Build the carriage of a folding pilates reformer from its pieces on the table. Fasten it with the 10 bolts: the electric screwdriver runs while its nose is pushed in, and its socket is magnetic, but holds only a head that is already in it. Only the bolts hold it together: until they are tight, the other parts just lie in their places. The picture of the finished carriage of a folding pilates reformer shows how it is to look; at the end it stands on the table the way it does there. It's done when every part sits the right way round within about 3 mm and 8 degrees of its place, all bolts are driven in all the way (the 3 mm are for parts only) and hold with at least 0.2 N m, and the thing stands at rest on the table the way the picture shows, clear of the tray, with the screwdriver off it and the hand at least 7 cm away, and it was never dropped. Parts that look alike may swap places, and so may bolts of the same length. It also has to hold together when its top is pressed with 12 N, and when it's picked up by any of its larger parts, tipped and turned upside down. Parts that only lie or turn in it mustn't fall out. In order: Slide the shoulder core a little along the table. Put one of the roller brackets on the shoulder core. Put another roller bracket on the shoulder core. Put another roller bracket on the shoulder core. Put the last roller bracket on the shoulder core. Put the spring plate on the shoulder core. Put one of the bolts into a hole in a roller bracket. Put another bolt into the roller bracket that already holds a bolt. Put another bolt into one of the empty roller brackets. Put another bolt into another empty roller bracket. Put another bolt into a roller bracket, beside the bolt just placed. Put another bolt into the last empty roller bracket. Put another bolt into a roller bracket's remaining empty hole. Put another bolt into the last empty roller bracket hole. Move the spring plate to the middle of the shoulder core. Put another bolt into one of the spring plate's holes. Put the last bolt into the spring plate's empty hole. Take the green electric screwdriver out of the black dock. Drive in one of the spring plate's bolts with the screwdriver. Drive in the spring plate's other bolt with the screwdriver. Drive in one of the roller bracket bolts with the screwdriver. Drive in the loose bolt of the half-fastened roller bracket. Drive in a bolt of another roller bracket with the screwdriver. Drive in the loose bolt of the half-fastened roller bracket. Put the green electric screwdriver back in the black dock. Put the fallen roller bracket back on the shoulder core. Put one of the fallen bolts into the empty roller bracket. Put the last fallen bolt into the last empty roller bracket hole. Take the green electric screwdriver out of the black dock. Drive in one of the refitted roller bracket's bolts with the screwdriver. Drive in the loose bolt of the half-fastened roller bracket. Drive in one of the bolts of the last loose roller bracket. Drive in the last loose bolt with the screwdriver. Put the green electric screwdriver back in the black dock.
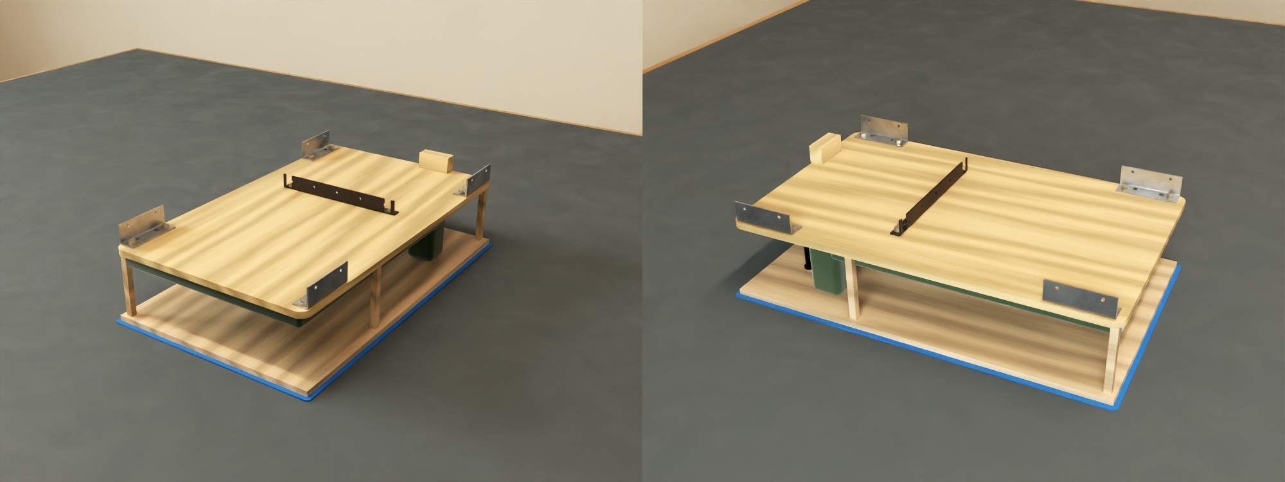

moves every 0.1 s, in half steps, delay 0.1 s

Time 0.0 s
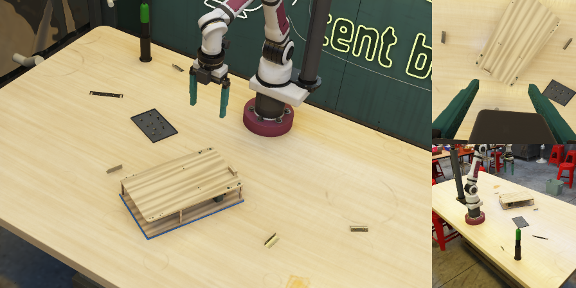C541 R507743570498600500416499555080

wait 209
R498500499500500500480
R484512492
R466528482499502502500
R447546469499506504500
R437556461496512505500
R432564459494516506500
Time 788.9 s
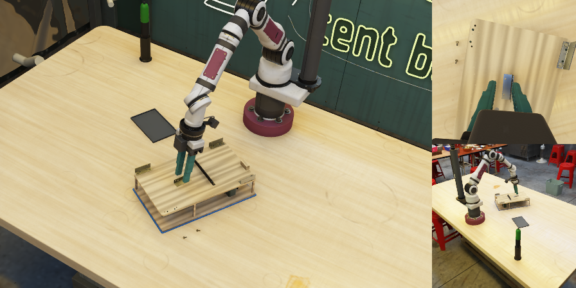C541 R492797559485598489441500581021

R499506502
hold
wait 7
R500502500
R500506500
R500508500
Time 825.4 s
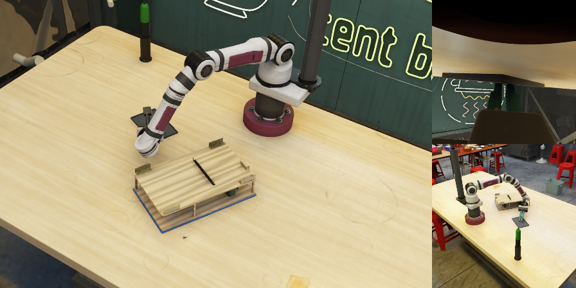C541 R464817641500543590400498501006

R500494500
R500490500
R501486498
R501482496
R505470485497496501500
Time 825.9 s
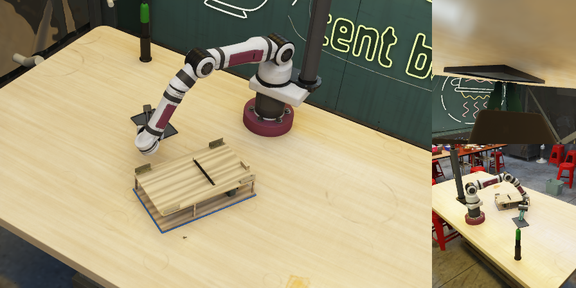C541 R464814641500543590400498501006

R509454463493490502500
R514442441485488499500
R517436428476490496500
R518438419467492492500
R520446412459494490500
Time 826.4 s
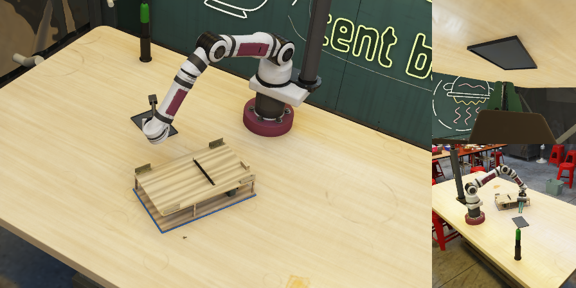C541 R467801628492555583400498492006

R520454407453494488500
R520462401452492487500
R521472397452488487500
R521480397453488488500
R520488395453488488500
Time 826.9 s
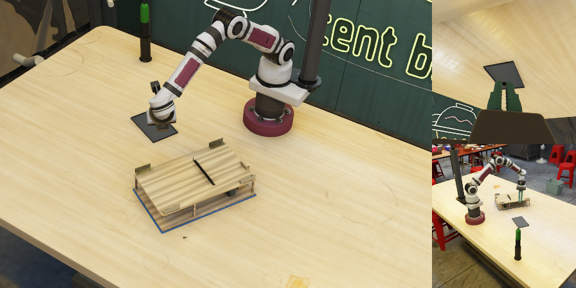C541 R472791604493584554401503483006

R521494393453486488500
R520498390453484488500
R521500391456486487500
R521504391458486487500
R521506391457486489500
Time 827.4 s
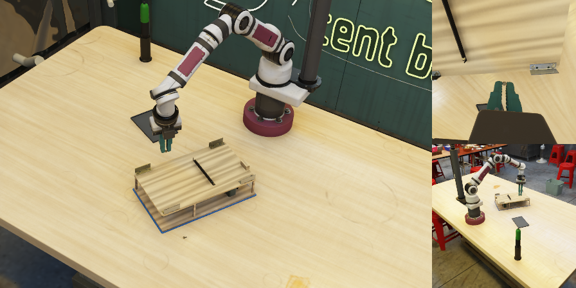C541 R478790577499598519405505470006

R521508391459486490500
R521508391462488493500
R521510391466488494500
R521512393471486498500
R519518409478486501500
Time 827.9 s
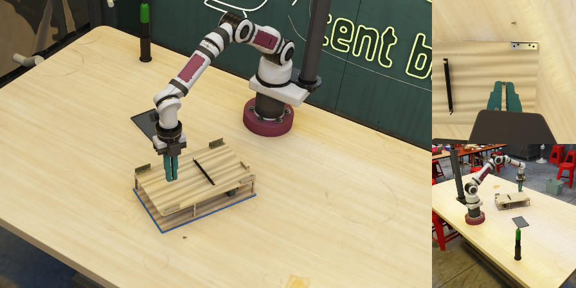C541 R483792550505599489409500458006

R516524436487490502500
R510526461494494500500
R505522479
R503518492
R501512498
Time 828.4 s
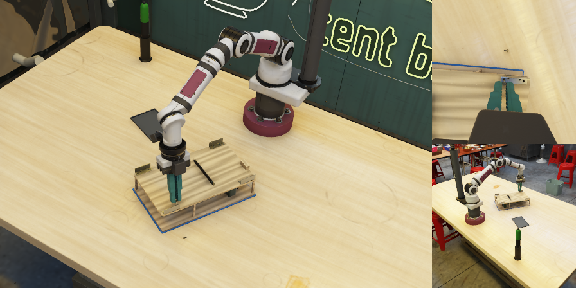C541 R486798537506598482412496452006

R498510499
hold
R500504500
R501504498
R501504498
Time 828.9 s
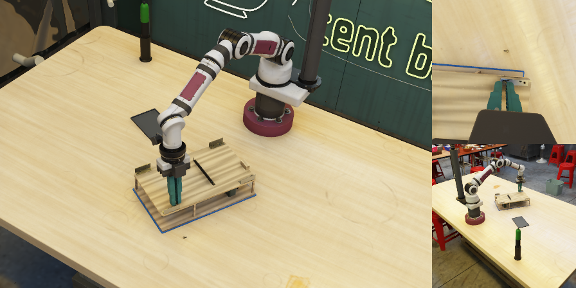C541 R486800537506598482412496452006

hold
hold
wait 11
R500500500500498500500
R500502500503492499500
R500504500504488499500
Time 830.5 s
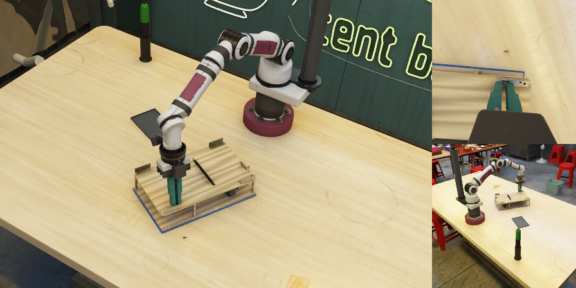C541 R486800537506598482413496451006

R500506500
R500506500
R500504500
R500504500
R500506500
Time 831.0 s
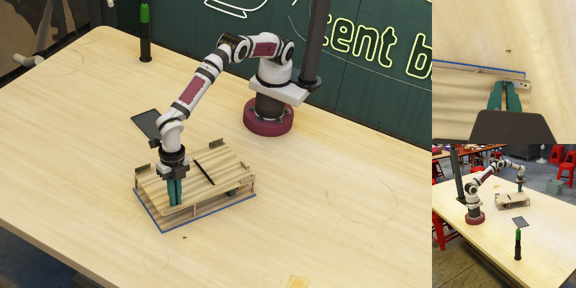C541 R486802537507598484415497447006

R500506500
hold
hold
hold
hold
hold
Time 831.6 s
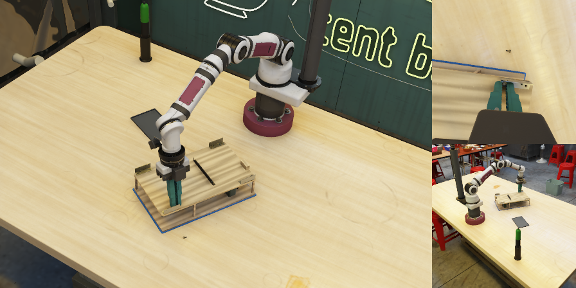C541 R486802537507598484415497447006

hold
hold
hold
R500502500500500500514
R500502500500500500505
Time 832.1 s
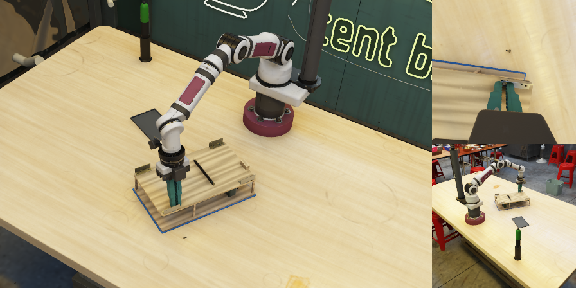C541 R486802537507598484415497447006

hold
hold
hold
R500498500
R500496500
R499492502
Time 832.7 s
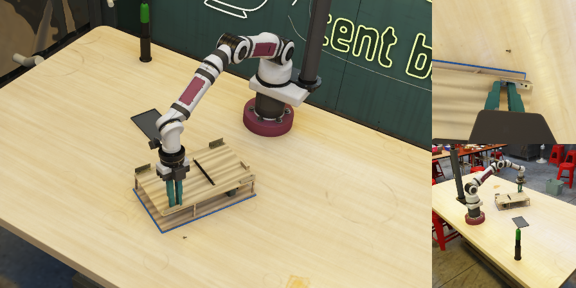C541 R486802537507598484415497447011

R499490504
R497488503
R497488503
hold
hold
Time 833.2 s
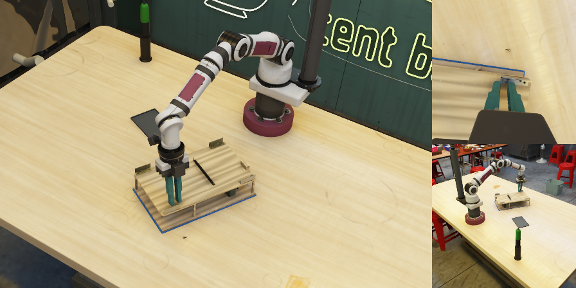C541 R486799537507598484415497447011

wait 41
R500498500
R500488500500498500500
R504478495499492502500
R516472480497478508500
R527472465495462513500
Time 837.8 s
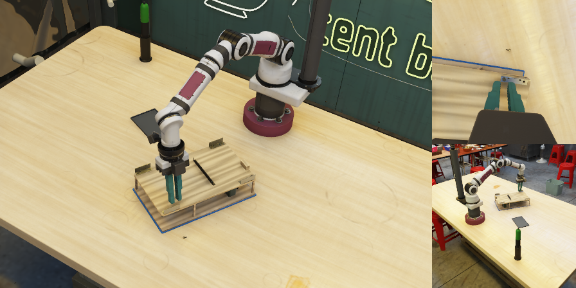C541 R486797537507598484417497445011

R535484459497450516500
R537500460498442516500
R535518466502440518500
R530530470502440518500
R519536475504440518500
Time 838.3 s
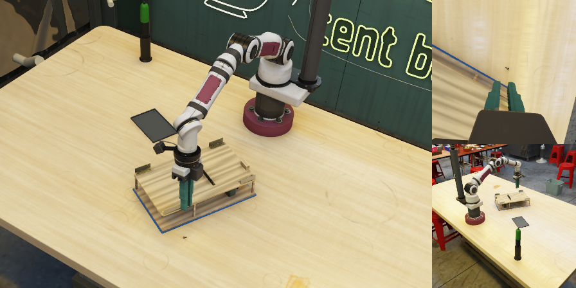C541 R494795527501599485450487415011

R512538477504440518500
R505534479503440520500
R500530481503440520500
R493530485505442521500
R487534493508444520500
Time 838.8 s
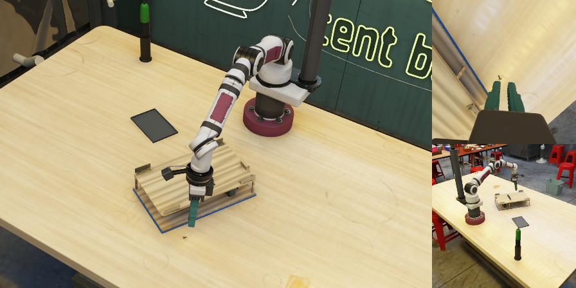C541 R498804520491599487504487401011

R480542503511450517500
R478546509511462512500
R483540507506480508500
R492530504502492505500
R497520501
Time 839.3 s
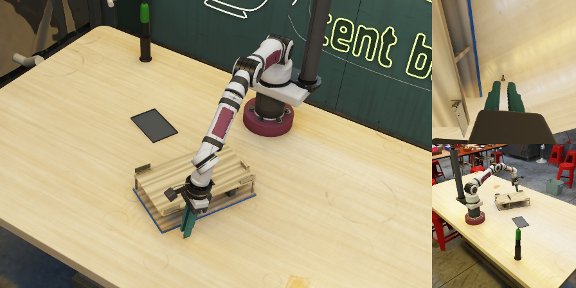C541 R495814520483598490542498409011

R500512500500500500500
R500506500
hold
hold
hold
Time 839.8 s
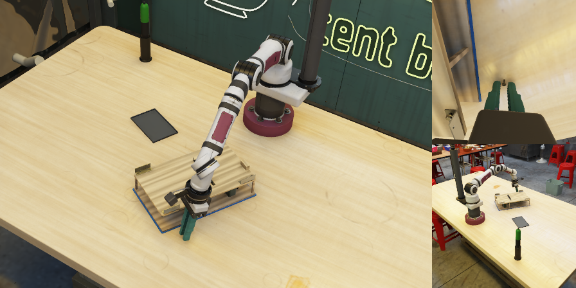C541 R494817521483598490543499410011

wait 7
R500502500500498500500
R500506500500496500500
R500506500
R499506502
R500504500
R500504500
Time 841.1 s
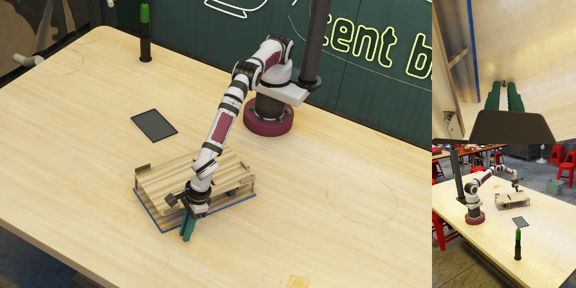C541 R494818521483598490545499410011

hold
R500502500500500500489
hold
hold
hold
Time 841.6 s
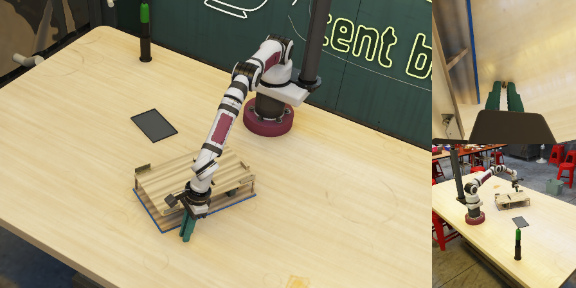C541 R494819521483598490545499410007

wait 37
R500498500
R500496500
R500494500
R502488501500502500500
R506480500499506497500
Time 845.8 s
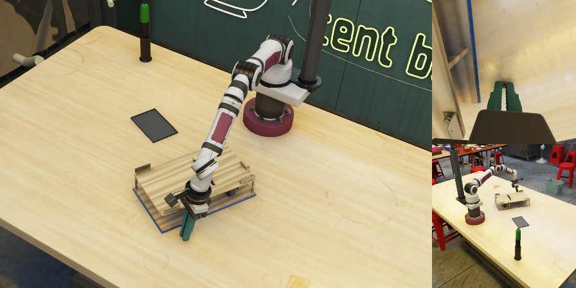C541 R494818521483598490544499410006

R516460497497516490500
R524440498493528483500
R525422513495540477500
R522414535499550474500
R510420561503554473500
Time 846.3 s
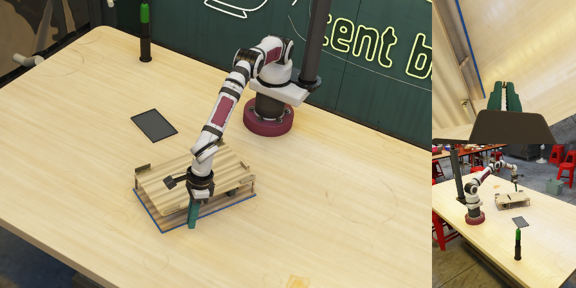C541 R498806521491599488526491404006

R497436580507554475500
R489450592512550479500
R485462597515546482500
R481474603517542487500
R477486607518538491500
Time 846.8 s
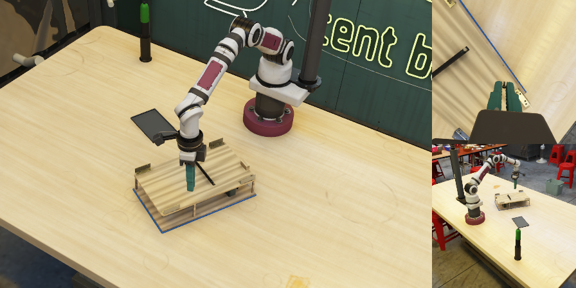C541 R496790544507600494476496403006

R475498606518530498500
R476506604519526500500
R474512605520522505500
R474518605519516507500
R472522605518512509500
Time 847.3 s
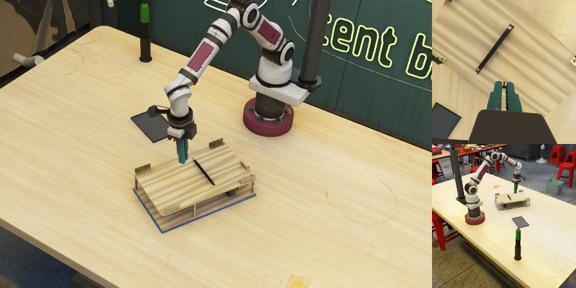C541 R489791571507600506452509413006

R470526602519510511500
R469530599517508512500
R470532598516506514500
R467534594514506515500
R460538590509506516500
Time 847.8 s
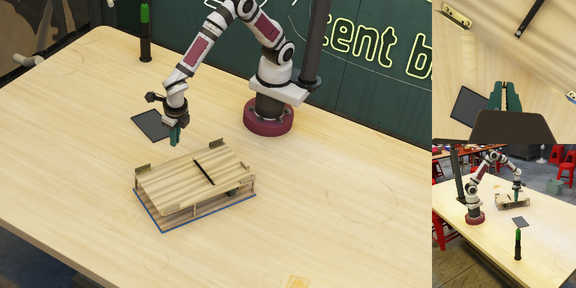C541 R482798597498598519444515418006

R454546583504510518500
R451552578497516520500
R456552578493528519500
R466548584490542516500
R480540582490546509500
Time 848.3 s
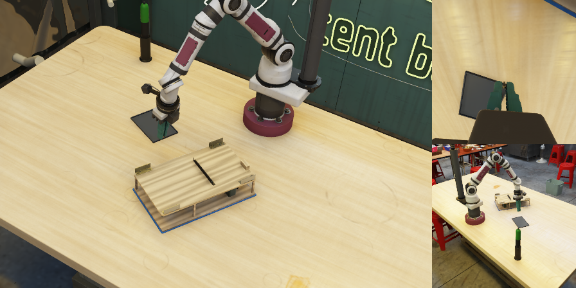C541 R471810618488597519430505429006

R492530571492544506500
R498522552497534503500
R501516534499522502500
R500510519500510500500
R501508509500504500500
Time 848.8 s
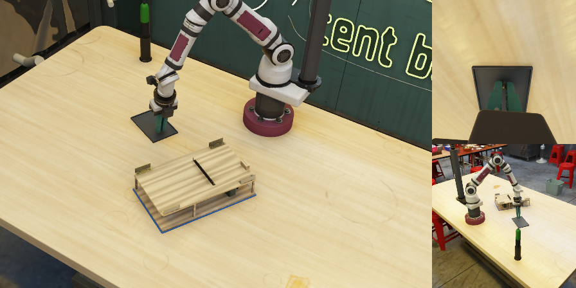C541 R469816633489598517412499453006

R501506503500502500500
R500506500
R500504500
R500504500500500500514
R500502500500500500505
